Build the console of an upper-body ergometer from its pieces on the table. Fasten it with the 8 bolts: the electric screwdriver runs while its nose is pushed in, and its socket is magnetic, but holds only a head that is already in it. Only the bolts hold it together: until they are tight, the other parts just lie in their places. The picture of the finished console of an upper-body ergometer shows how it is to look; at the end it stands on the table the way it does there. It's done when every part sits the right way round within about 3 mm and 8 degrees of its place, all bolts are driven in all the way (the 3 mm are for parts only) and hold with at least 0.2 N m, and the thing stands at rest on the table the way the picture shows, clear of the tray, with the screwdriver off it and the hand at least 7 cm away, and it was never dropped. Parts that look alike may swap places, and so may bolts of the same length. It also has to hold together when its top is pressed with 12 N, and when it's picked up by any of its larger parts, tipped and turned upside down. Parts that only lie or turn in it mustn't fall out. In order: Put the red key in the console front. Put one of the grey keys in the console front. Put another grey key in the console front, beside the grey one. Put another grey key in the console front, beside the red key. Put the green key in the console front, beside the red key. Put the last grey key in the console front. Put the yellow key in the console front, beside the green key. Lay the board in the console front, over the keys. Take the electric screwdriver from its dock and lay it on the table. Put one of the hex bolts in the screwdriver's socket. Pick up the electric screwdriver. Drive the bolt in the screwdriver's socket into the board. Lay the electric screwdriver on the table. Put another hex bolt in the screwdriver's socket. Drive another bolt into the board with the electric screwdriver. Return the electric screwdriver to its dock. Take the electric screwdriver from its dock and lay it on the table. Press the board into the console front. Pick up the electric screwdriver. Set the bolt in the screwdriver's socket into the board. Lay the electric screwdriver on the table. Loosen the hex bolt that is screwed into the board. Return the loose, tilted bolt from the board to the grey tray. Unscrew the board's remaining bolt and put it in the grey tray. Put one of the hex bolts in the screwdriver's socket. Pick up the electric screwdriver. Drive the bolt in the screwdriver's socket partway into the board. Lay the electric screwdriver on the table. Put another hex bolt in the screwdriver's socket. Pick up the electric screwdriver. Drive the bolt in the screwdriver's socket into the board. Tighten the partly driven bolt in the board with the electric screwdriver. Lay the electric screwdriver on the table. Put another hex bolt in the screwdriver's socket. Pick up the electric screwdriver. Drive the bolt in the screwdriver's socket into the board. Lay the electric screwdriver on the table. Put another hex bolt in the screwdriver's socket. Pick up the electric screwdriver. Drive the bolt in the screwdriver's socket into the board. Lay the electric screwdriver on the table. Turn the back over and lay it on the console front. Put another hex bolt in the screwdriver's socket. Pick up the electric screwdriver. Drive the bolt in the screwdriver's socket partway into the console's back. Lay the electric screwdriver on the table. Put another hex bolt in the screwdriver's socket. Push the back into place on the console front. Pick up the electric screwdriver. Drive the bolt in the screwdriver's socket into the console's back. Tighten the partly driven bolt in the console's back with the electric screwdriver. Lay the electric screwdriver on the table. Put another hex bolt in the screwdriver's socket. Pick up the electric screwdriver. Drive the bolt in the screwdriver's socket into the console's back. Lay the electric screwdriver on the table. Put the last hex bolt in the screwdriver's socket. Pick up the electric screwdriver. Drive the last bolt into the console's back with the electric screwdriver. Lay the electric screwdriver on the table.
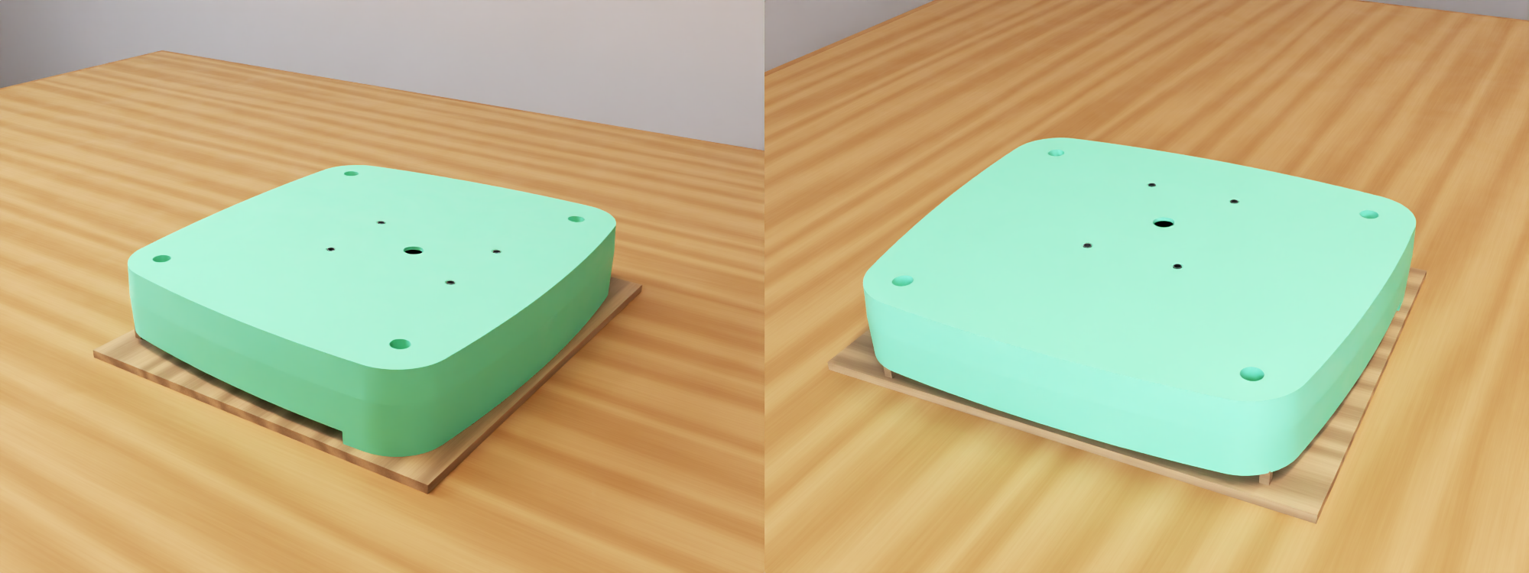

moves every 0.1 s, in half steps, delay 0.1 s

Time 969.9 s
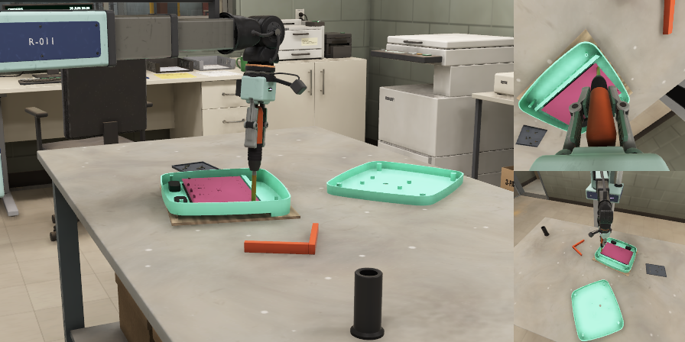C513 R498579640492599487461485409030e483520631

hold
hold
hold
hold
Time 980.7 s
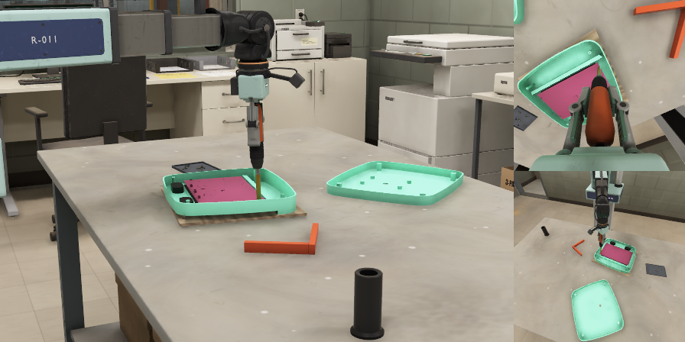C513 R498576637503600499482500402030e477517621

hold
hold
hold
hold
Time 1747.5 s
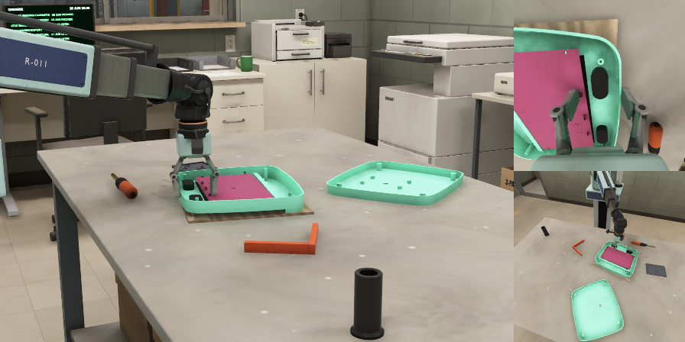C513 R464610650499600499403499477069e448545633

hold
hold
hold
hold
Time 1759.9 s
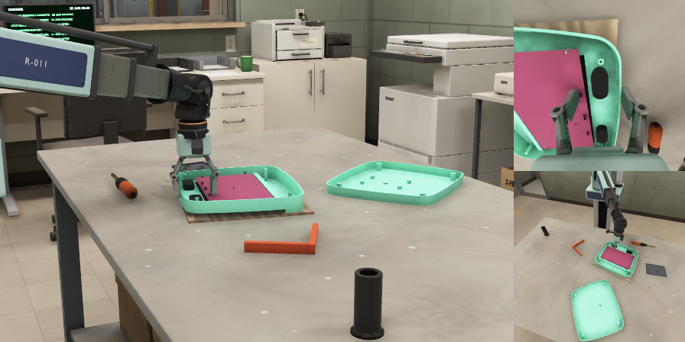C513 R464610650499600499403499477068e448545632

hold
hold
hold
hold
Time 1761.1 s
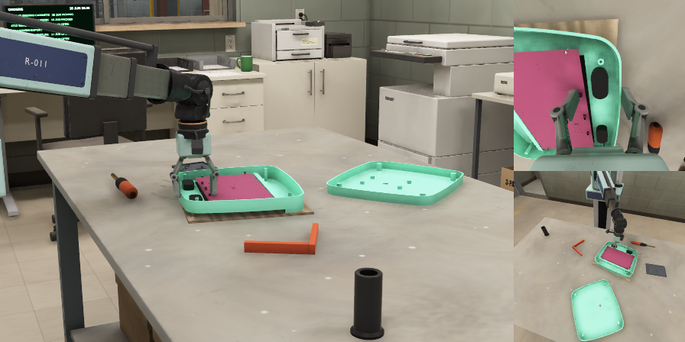C513 R464610650499600499403499477068e448545632

hold
hold
hold
hold
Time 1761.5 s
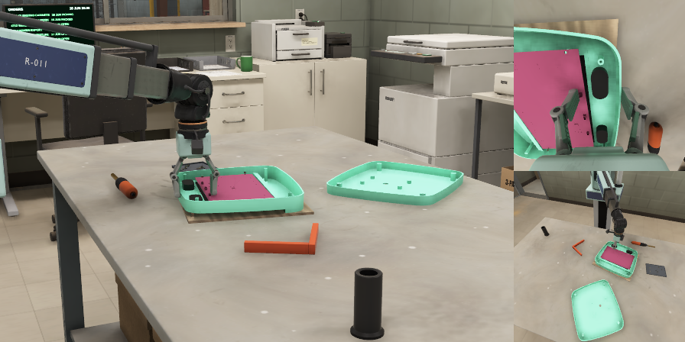C513 R464610650499600499403499477068e448545632

hold
hold
hold
hold
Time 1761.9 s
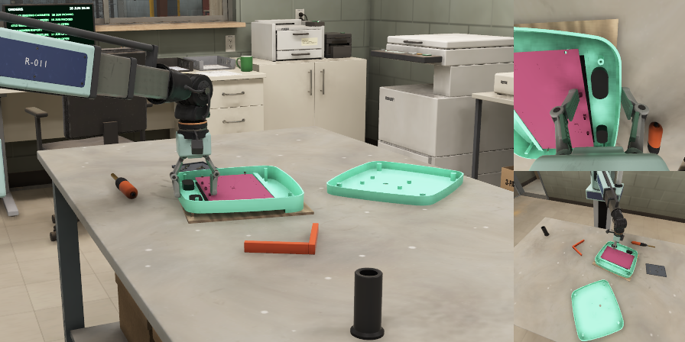C513 R464610650499600499403499477068e448545632

hold
hold
hold
hold
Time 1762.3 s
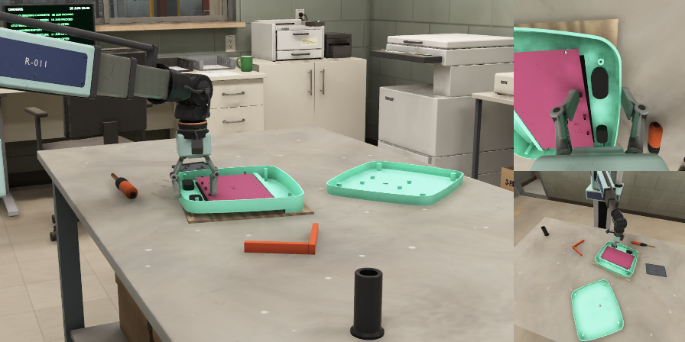C513 R464610650499600499403499477068e448545632

hold
hold
hold
hold
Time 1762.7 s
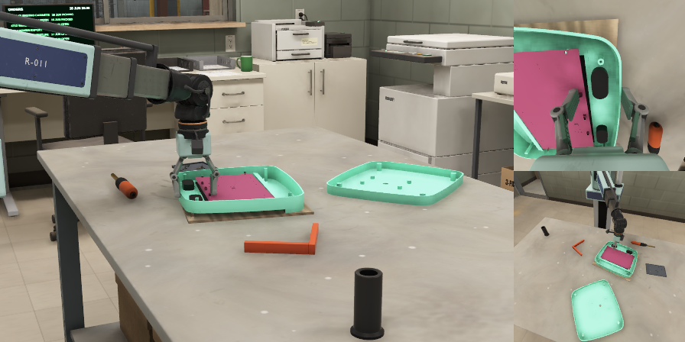C513 R464610650499600499403499477068e448545632

hold
hold
hold
hold
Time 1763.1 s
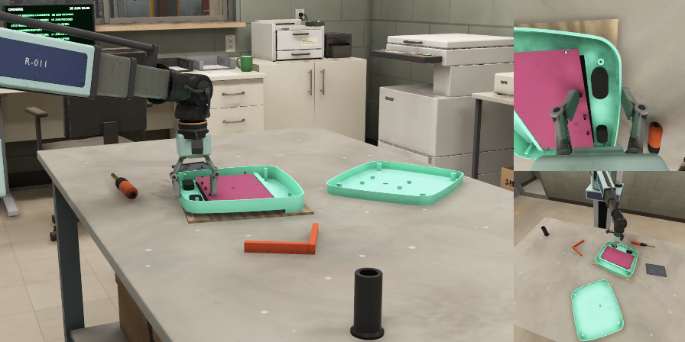C513 R464610650499600499403499477068e448545632

hold
hold
hold
hold
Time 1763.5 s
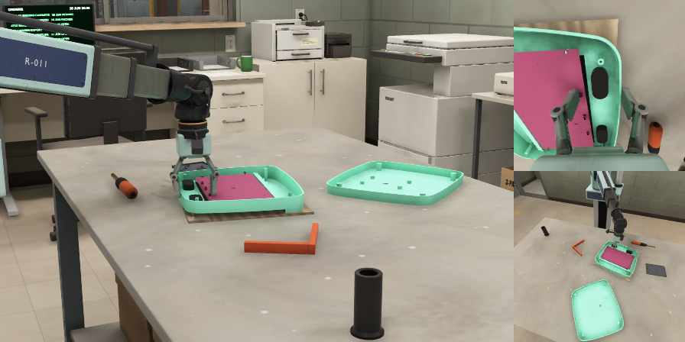C513 R464610650499600499403499477068e448545632

hold
hold
hold
hold
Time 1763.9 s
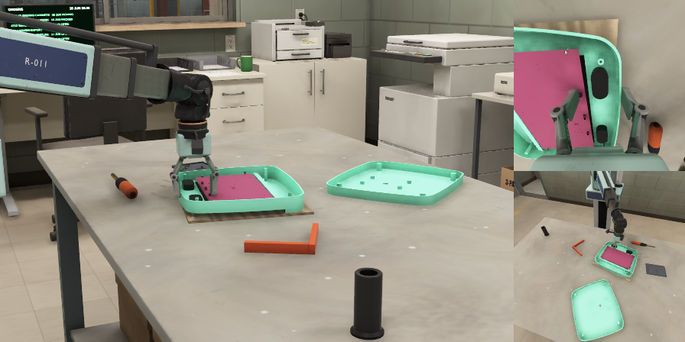C513 R464610650499600499403499477068e448545632

hold
hold
hold
hold
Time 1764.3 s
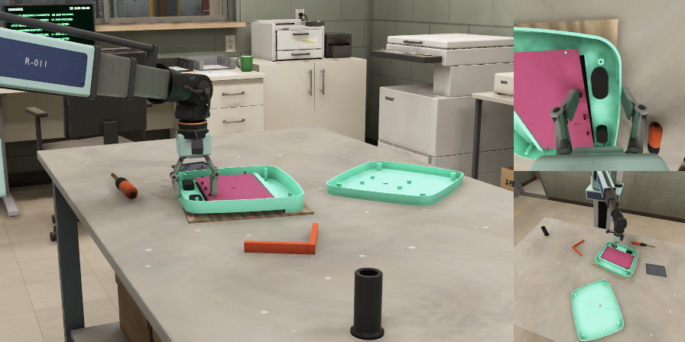C513 R464610650499600499403499477068e448545632

hold
hold
hold
hold
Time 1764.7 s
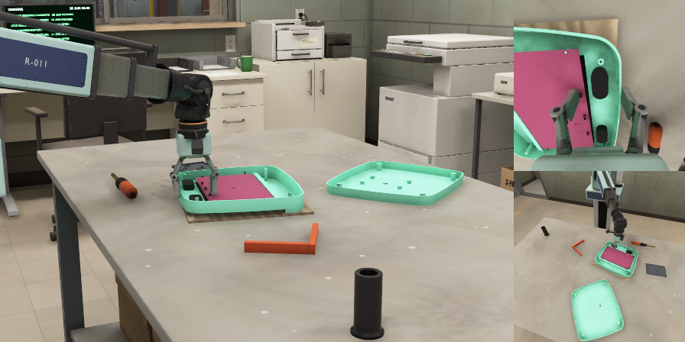C513 R464610650499600499403499477068e448545632

hold
hold
hold
hold
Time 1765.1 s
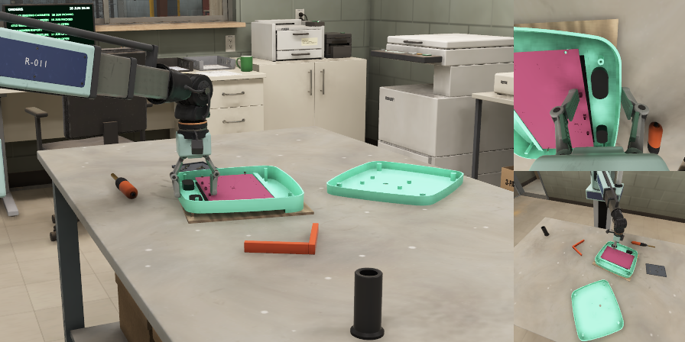C513 R464610650499600499403499477068e448545632

hold
hold
hold
hold
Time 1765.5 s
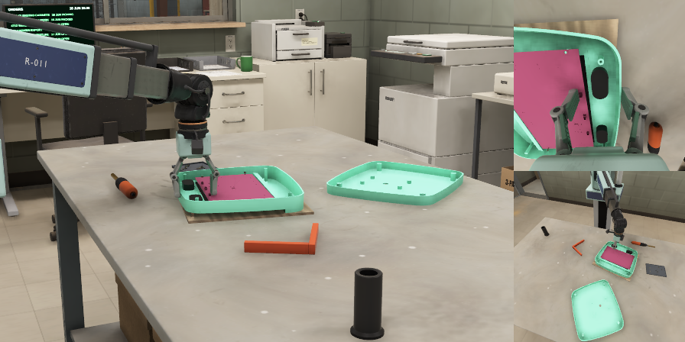C513 R464610650499600499403499477068e448545632

hold
hold
hold
hold
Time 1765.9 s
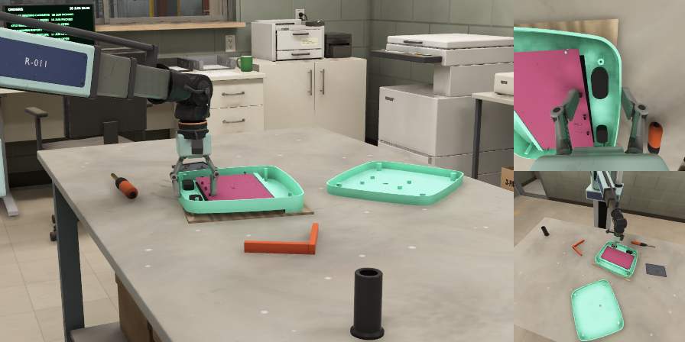C513 R464610650499600499403499477068e448545632

hold
hold
hold
hold
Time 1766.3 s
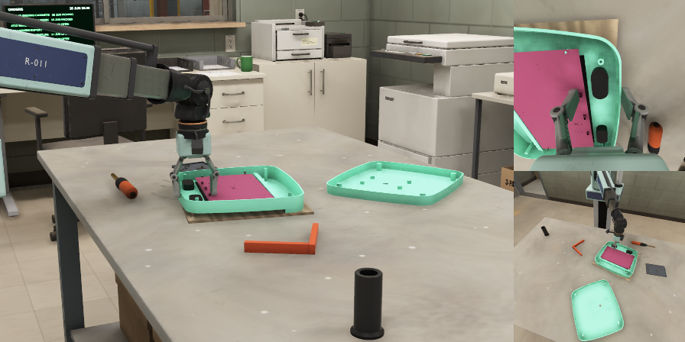C513 R464610650499600499403499477068e448545632

hold
hold
hold
hold
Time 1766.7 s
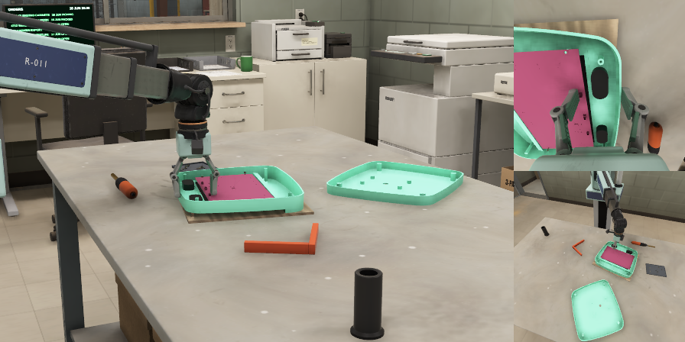C513 R464610650499600499403499477068e448545632

hold
hold
hold
hold
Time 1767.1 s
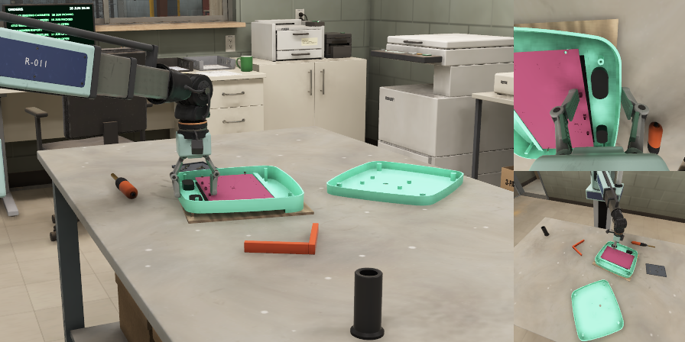C513 R464610650499600499403499477068e448545632

hold
hold
hold
hold
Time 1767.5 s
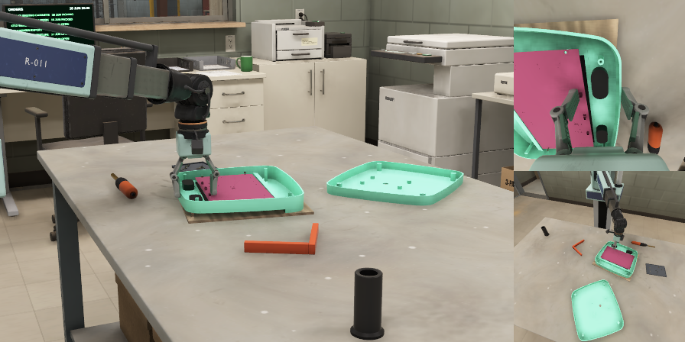C513 R464610650499600499403499477068e448545632

hold
hold
hold
hold
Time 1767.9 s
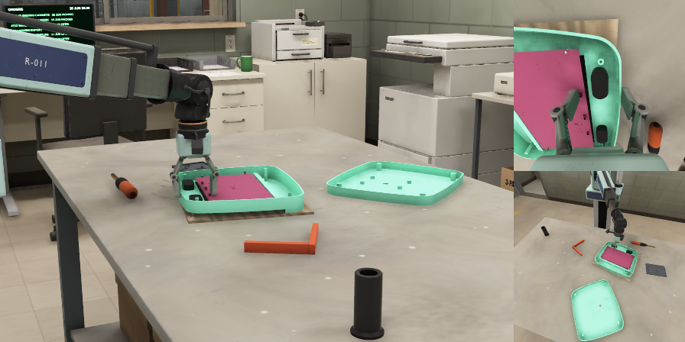C513 R464610650499600499403499477068e448545632

hold
hold
hold
hold
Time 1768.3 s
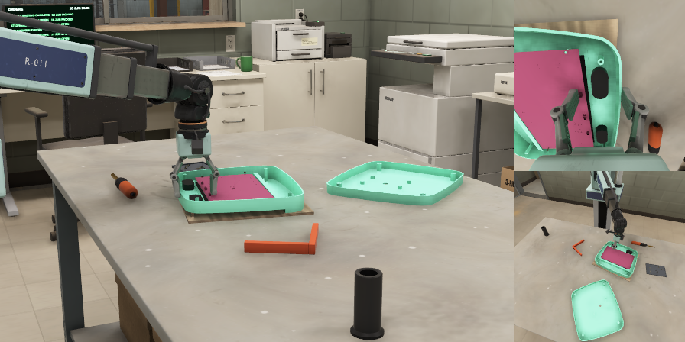C513 R464610650499600499403499477068e448545632

hold
hold
hold
hold
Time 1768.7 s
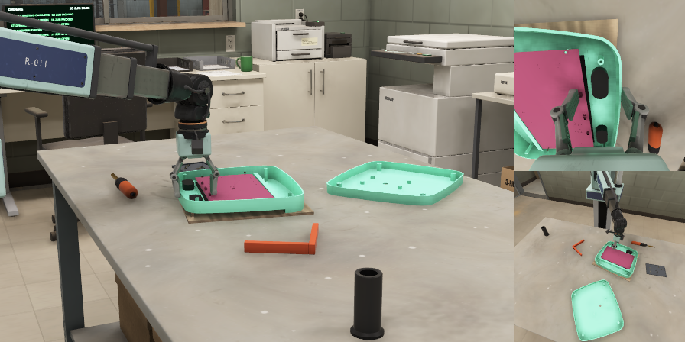C513 R464610650499600499403499477068e448545632

R500502500498500501514
R500502500498500501511
hold
hold
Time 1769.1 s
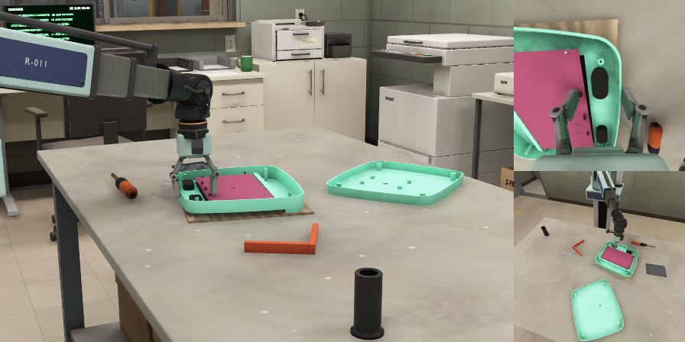C513 R464610650499600499403499477077e448545633

R500498500
R500486500
R501472502
R500456506
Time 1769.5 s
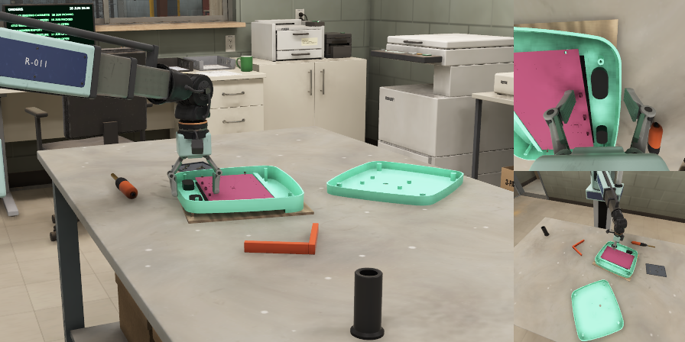C513 R464609650499600498403499477080e448545633

R501448514500500500483
R502460542
R501480575500500500470
R501498603
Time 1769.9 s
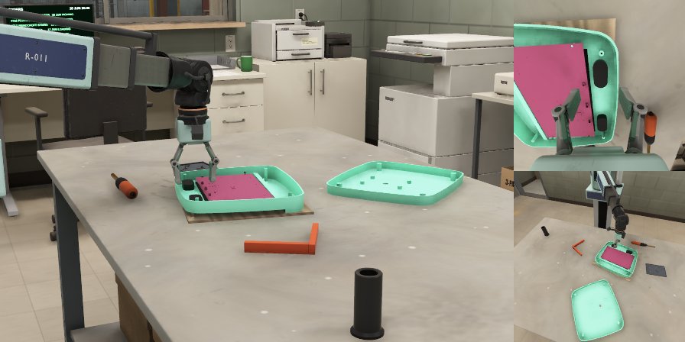C513 R464602653499600499403499477061e448538635

R500508616500500500485
R502512620
R502512620501500502487
R503510619
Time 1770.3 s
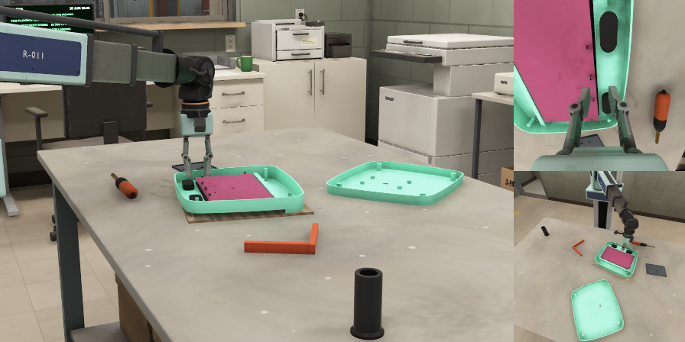C513 R464602671499600498403499477030e449539653

R504510614503500501496
R502508594502500499500
R501506568
R498502539
